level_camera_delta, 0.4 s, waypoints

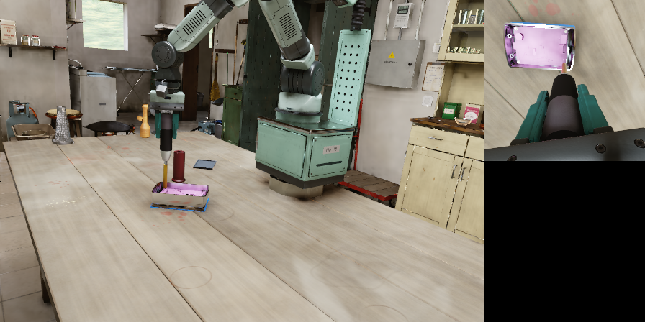R -206 224 1045, 0 100 0, -98 0 -21, 36. Camera 420, 2 27 96, 100 -8 0

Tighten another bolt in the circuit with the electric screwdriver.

R500504500500500500464
